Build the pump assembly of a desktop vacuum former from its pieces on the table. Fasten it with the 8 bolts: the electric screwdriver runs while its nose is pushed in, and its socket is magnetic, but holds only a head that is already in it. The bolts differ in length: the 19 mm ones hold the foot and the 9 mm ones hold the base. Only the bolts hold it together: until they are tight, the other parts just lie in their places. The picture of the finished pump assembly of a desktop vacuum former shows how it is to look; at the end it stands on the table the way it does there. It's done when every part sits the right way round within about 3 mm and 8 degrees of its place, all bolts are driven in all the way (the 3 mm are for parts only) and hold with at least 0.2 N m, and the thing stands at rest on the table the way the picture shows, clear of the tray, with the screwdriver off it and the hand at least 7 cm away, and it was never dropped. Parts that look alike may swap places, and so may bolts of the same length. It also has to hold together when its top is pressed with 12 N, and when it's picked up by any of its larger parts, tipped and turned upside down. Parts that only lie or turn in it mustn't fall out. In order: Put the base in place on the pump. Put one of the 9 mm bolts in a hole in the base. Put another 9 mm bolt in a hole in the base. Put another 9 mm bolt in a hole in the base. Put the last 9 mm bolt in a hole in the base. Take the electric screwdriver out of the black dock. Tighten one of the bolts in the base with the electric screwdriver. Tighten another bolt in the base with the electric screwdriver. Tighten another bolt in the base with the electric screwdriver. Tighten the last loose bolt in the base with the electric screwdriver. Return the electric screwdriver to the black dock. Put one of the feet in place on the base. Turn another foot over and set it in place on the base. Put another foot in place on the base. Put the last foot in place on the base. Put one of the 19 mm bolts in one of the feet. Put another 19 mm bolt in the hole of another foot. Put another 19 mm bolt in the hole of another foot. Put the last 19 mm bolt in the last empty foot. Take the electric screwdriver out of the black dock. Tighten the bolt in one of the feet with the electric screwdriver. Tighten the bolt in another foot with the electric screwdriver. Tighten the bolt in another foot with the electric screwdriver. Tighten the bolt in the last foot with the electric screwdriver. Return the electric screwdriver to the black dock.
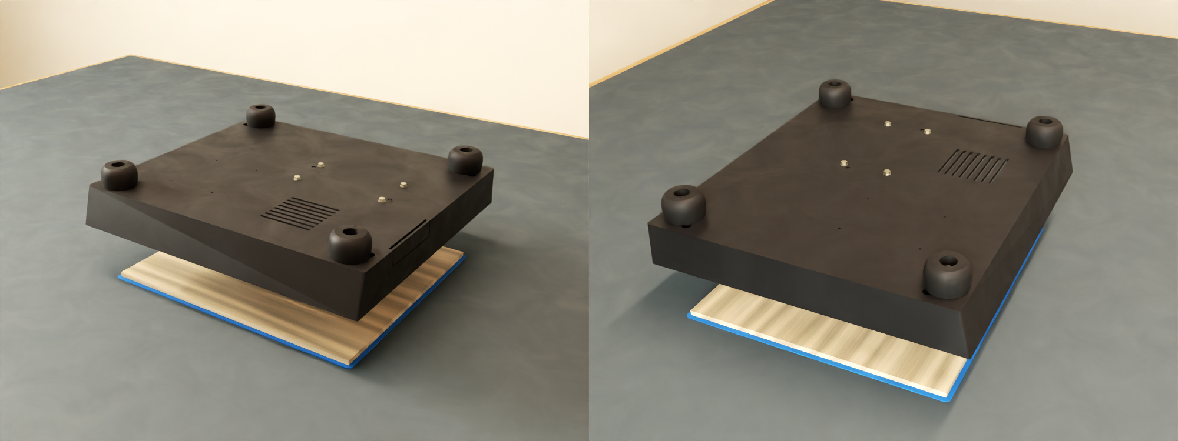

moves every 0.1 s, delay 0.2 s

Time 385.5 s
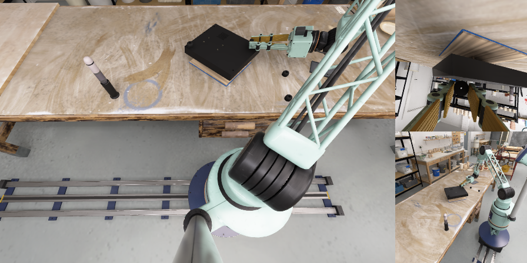C565 R575631434408523533466500406033e624502372 E474565

hold
hold
hold
hold
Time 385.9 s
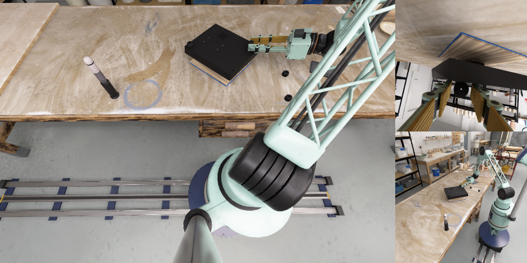C565 R574633434408523533466500406046e625503373 E474565

hold
R500499500498500495500
R499498500496500489500
R498496500493500482500
R499496500492500477500
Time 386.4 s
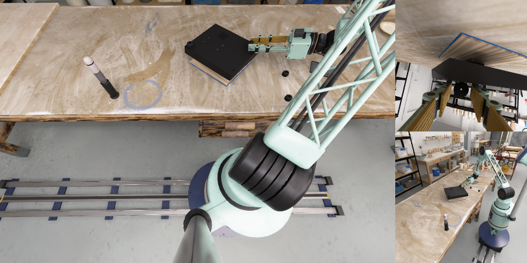C565 R574633434409525533466500406045e624502372 E474565

R498495500491499473500
R498496501490500471500
R496495502489500469500
R495495501488500468500
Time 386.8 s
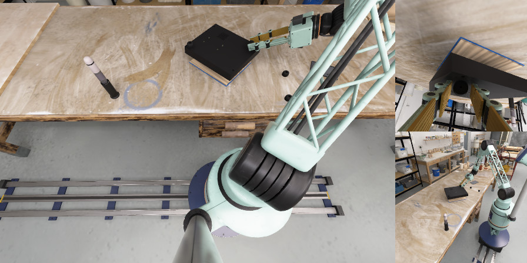C565 R574631434420553529466500406046e609483364 E474565

R495497502489500468500
R495498502490500470500
R495498502491500472500
R495500503491499474500
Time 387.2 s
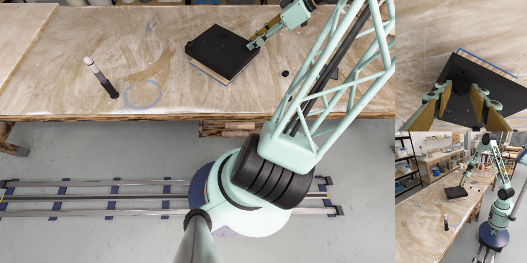C565 R572630435449584518466499406046e584465355 E474565

R494500502492499476500
R495502502492500477500
R495502501492500477500
R496503502491500476500
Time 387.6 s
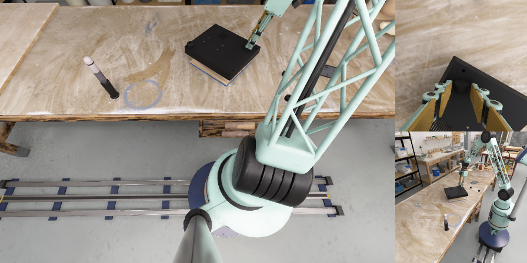C565 R570629435481598507466500406046e566459353 E474565

R496503502491500475500
R496503502493500478500
R497502501494500482500
R500501500496500488500
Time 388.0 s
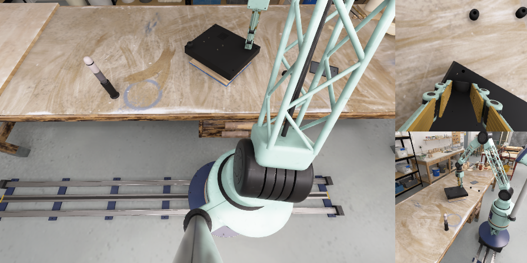C565 R568630436511599495466499406046e551461359 E474565

hold
hold
hold
hold
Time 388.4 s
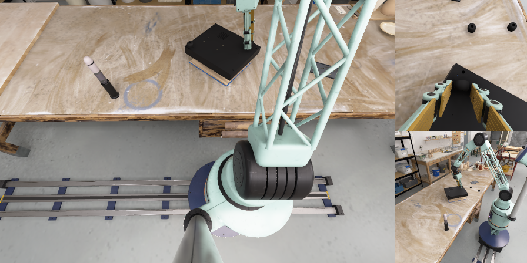C565 R568631437528595490466500406046e543465364 E474565

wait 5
R499499500
R498498501
R498498501
hold
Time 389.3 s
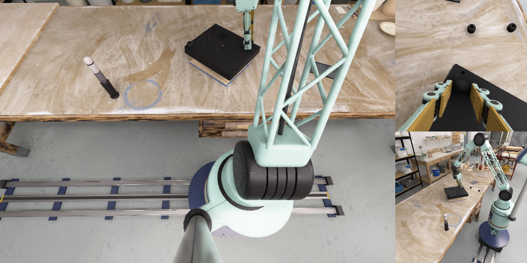C565 R567630437528595489466500406046e543465364 E474565

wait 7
R500500500500500499486
hold
hold
R500500500500500500496
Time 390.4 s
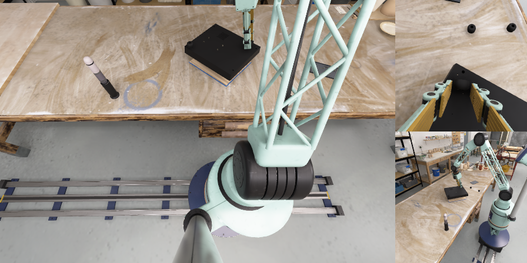C565 R567630437529595489466500406045e542464364 E474565

hold
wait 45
R500499500500500501500
R501496500501500503500
R502493500502500507500
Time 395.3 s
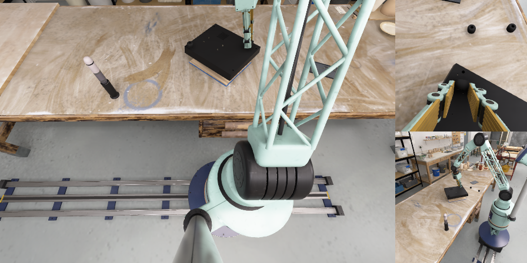C565 R567630437529595489466500406033e542465364 E474565

R504493499505500514500
R507496499507500521500
R508497499508500525500
R509497499508500525500
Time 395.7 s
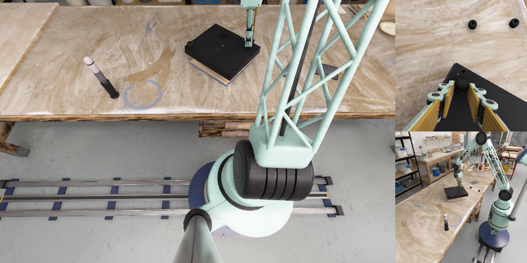C565 R568628437517598494466500406033e546462360 E474565

R509498499508500524500
R509499499508501524500
R508499499509501525500
R509498499509500525500
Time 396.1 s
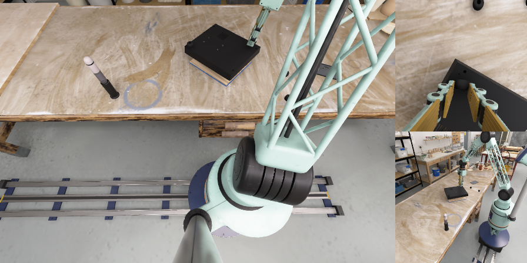C565 R571627436485599505466499406033e562459353 E474565

R510499499510500527500
R510501499510500530500
R511503499511500532500
R511504500511501532500
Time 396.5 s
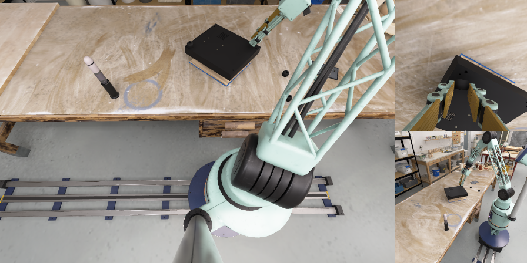C565 R575626436453587516466499406033e580462352 E474565

R510505500511501531500
R509505500510500529500
R508505500509500525500
R506506500506501517500
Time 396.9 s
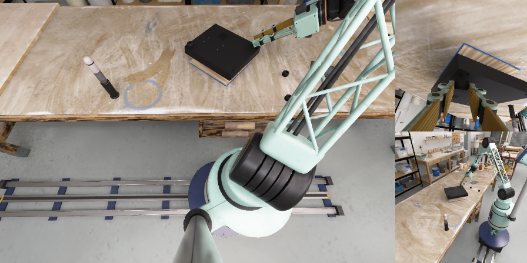C565 R579628435423557527466499406033e605477360 E474565

R503507499503501509500
hold
hold
hold
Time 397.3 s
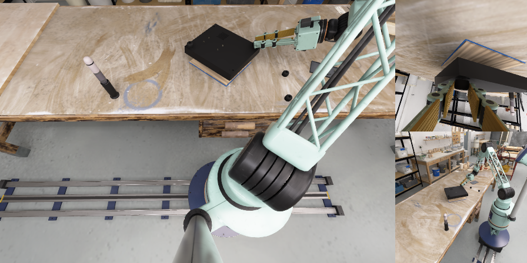C565 R581631435413538531466499406033e620493366 E474565

hold
hold
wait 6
R500502500
R500505500
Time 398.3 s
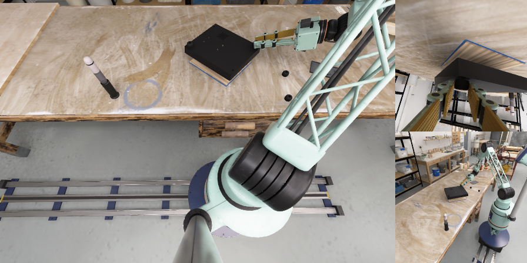C565 R581631435413539531466499406033e621493366 E474565

R500505500
hold
hold
hold
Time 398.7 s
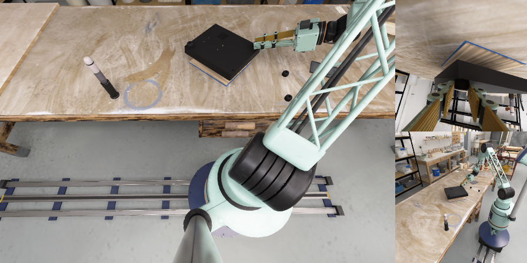C565 R581632435413538531466499406033e621494367 E474565

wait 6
R500502500500500500515
R500502500500500500512
hold
hold
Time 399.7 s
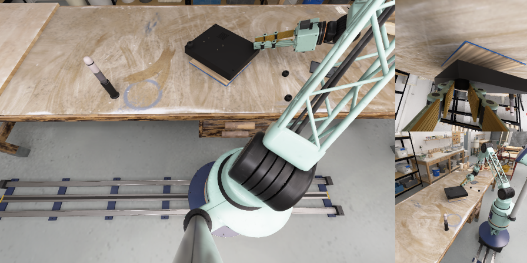C565 R581632435413538531466500406033e621494367 E474565

hold
hold
hold
hold
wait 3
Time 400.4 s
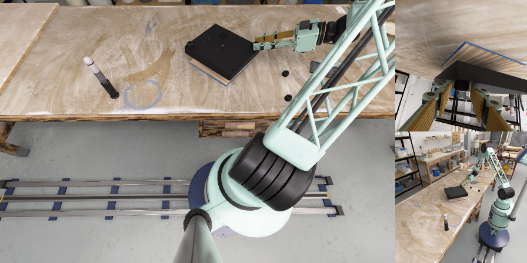C565 R581632435413538531466499406046e621494367 E474565

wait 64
R500498500
R500491500
R502486499500499498509
R510487495502495492500
R517493490505490486500
R522503487507484480500
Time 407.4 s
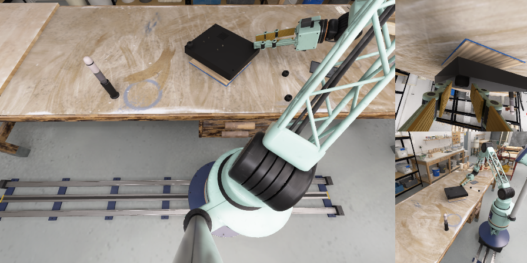C565 R581629435413539531466500406046e620492366 E474565

R524511486508479476500
R527516486508476473500
R529519484507474472500
R531521482506474472500
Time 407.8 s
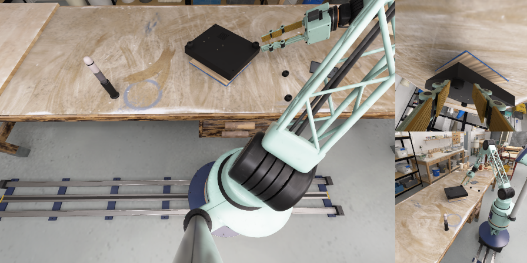C565 R590629430420558519488515402055e615484361 E474565

R532521482505474472500
R533518483505474472500
R533517484505473471500
R533516484506473471500
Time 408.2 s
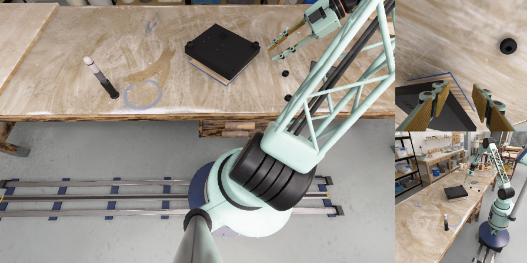C565 R602637423442582501530523407055e607478360 E474565

R530517484506473473500
R527515485507475476500
R523513488506478479500
R517509491505483484500
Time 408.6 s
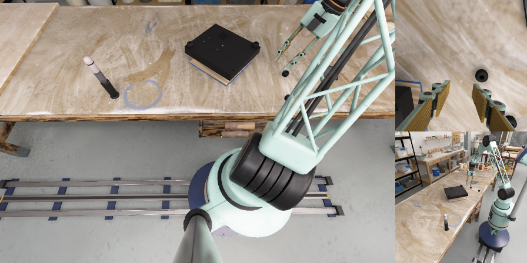C565 R616645416476597495568513428055e597471357 E474565

R511507495504488489500
R506503496502493493500
hold
hold
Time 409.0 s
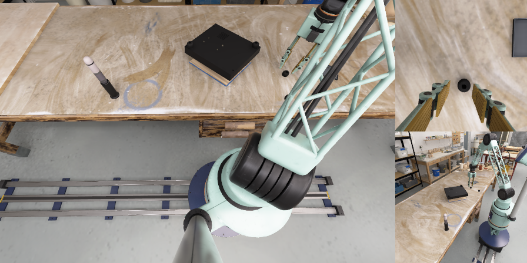C565 R624649412497600500586503448055e592467354 E474565

hold
hold
hold
hold
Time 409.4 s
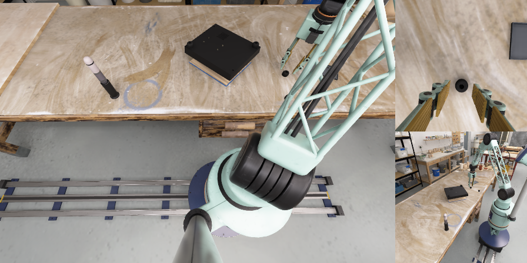C565 R624649412500600501587500451055e591467354 E474565

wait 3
R500502500
R500506500
R501510500
R501513500
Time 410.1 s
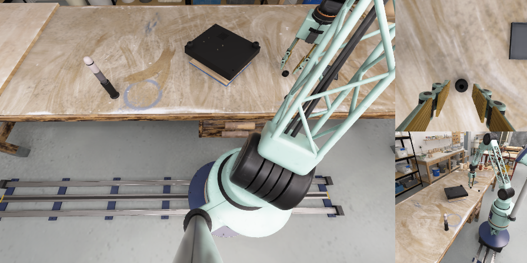C565 R624649412500600501587500450055e591467354 E474565

R501514500
R500513500
R500510499
R501505500500500500500
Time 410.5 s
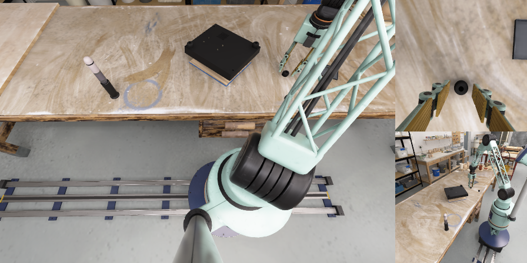C565 R624654412500600500587500450055e593470357 E474565

R501501500
hold
hold
R500500500500500500477
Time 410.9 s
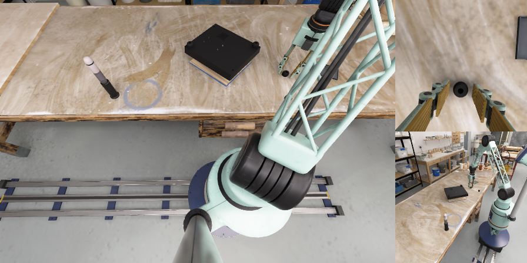C565 R625657412500600500587500450055e594471359 E474565

hold
hold
hold
hold
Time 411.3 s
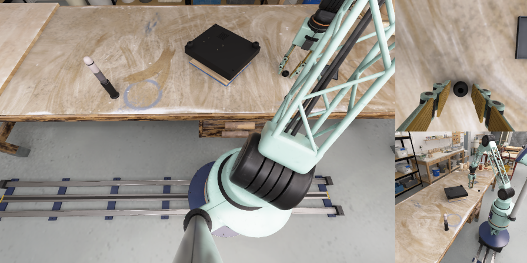C565 R625657412500600500587500450044e594471359 E474565

R500500500500500500496
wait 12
R500494500
R499486501
R494473503500499500500
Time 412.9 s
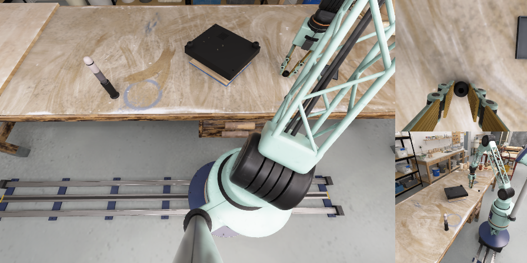C565 R625657412500600500587500450033e594471359 E474565

R488463507499498500500
R481455512499496500500
R475454517499494500500
R471456520499493501500
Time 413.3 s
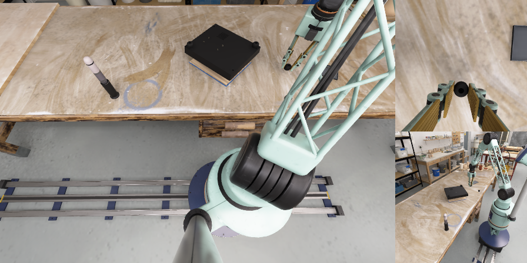C565 R621644414501600501588500452033e589465353 E474565

R469459522499493501500
R465466523500494501500
R461472526500494501500
R458480529500493502500
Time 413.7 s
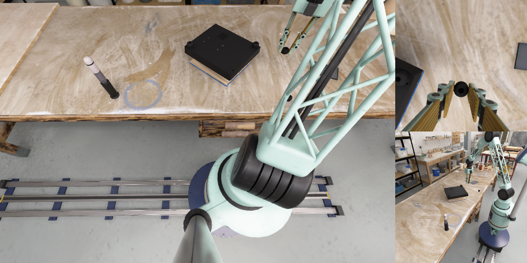C565 R609626422501600500592499461033e577458347 E474565

R455485532500492502500
R454491534500492502500
R454495536500493502500
R454499535501493502500
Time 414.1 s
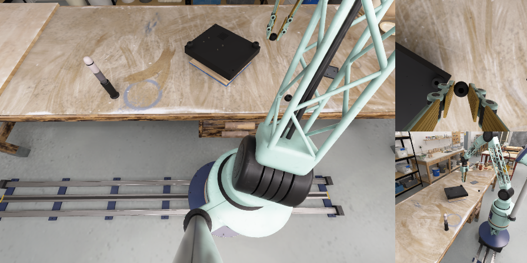C565 R591617434501600499595498470033e567456348 E474565

R453501534501493502500
R452502533501493501500
R452502534501493501500
R452502534501493502500
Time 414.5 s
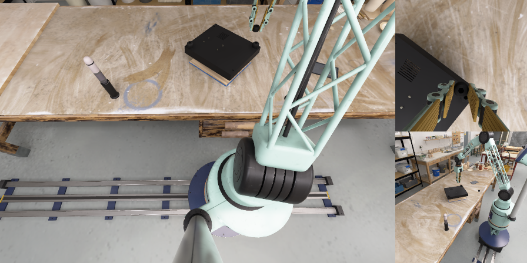C565 R572616449501600499598499480033e558460356 E474565

R453503534502492502500
R453507533502493502500
R453508533502495501500
R455513532501495501500
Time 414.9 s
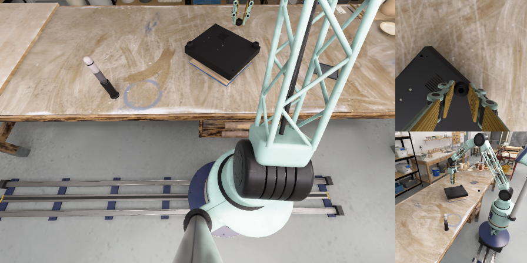C565 R553617463501600499600499491033e548466365 E474565

R458518529501494501500
R467521524501495502500
R475521517502497502500
R486519510502498502500
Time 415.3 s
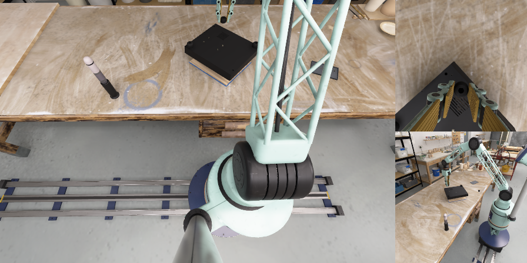C565 R535623475501600498600499498033e539474376 E474565

R495517504502499501500
R500511501
R500505500
hold
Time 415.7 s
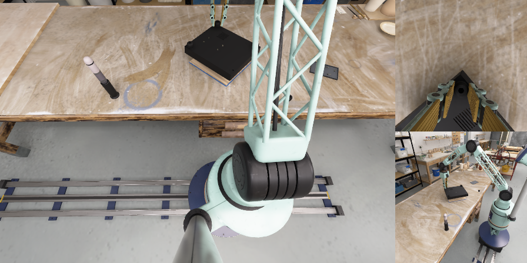C565 R530630479500600499600500500033e535480381 E474565

hold
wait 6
R499501500
R499502501
R499502501
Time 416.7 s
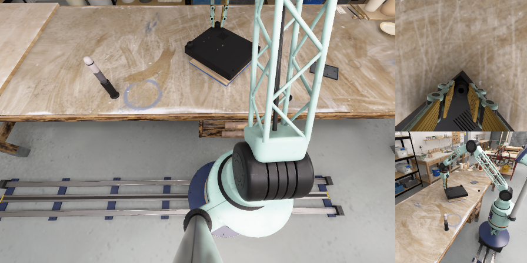C565 R530631479500600500600500500033e535480382 E474565

R500501500
hold
hold
hold
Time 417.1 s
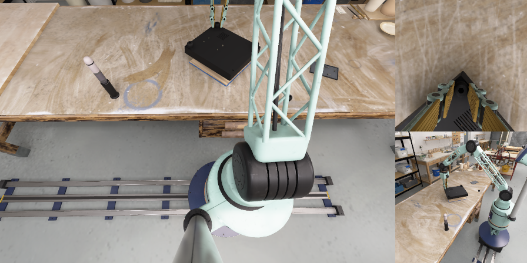C565 R530631479500600500600500500033e535481382 E474565

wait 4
R500500500500500500515
R500500500500500500512
hold
hold
hold
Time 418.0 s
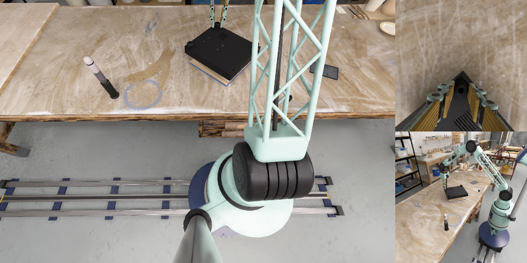C565 R530631479500600500600500500038e535480382 E474565

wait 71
R500495500
R500487500500500500509
R506478493500501500500
R515474482500502500500
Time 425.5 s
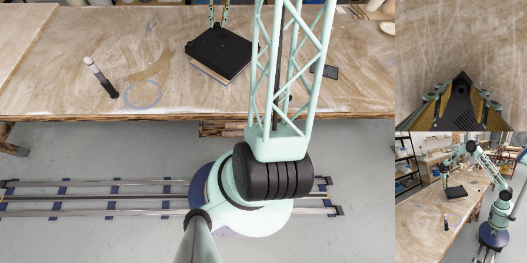C565 R530631479500600500600500500046e535480382 E474565

R525475470500504500500
R531480462500505500500
R534487458499505500500
R536490456498504500500
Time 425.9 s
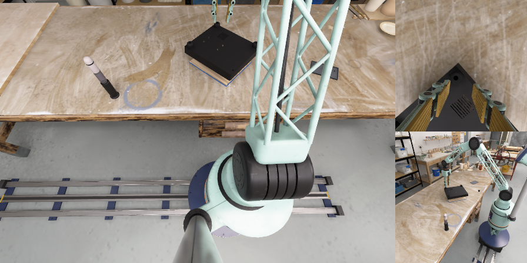C565 R535621473500600501600500497055e538472373 E474565

R536493456498504500500
R536496455498505499500
R536497455498506499500
R537498456498506499500
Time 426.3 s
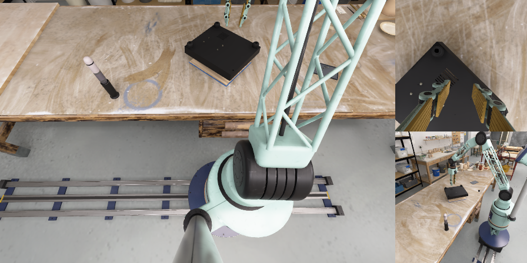C565 R550616455499600501600501491055e546461359 E474565

R539498456498506499500
R539499456498506499500
R538499455498506499500
R536500455498506499500
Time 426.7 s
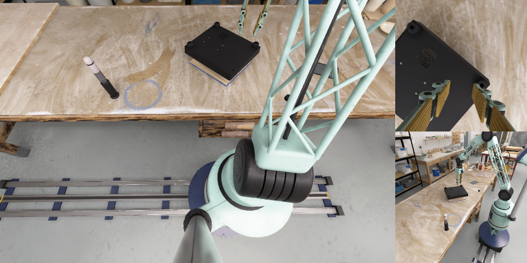C565 R565615436499600502598501482055e553453346 E474565

R536501455498506499500
R537503455498506499500
R536505455498507498500
R534509456498507498500
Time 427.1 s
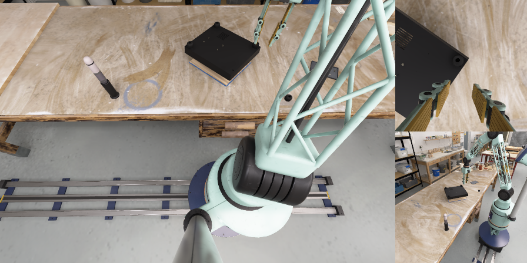C565 R580616417499600502596502473055e560448334 E474565

R534513457498506498500
R535517459498506499500
R534523461498505499500
R532528462498505498500
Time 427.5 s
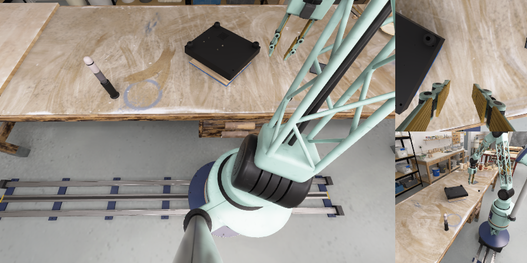C565 R595619398499600502593502464055e566445325 E474565

R528535465498505498500
R525542468498505498500
R522543472498505498500
R520540475498505498500
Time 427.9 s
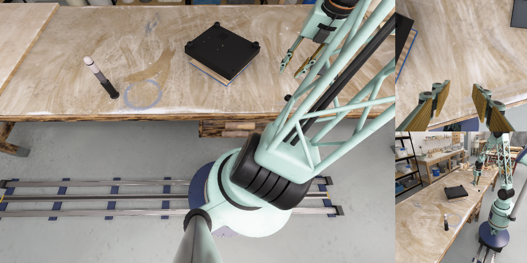C565 R608630382498600502590502457055e577447325 E474565

R515531481499504498500
R511522487499503498500
R506510493
R502504498
